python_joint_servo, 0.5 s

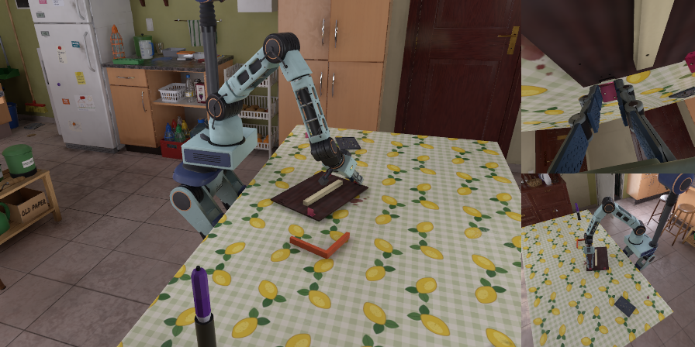R joints 20 45 -4 109 71 56 33, 543 4 45, 31 69 -66, -91 42 0, 22. Torso joints 279. Base. Camera 674 -1381 726, -31 85 -43, 94 33 -3
arm.servo_j([0.355, 0.779, -0.072, 1.897, 1.241, 0.976, 0.579])
arm.gripper.move(0.022)
torso.move(0.279)
base.move(0.000, 0.000, 0.000)

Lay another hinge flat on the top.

arm.servo_j([0.354, 0.779, -0.071, 1.901, 1.243, 0.968, 0.571])
arm.gripper.move(0.000)
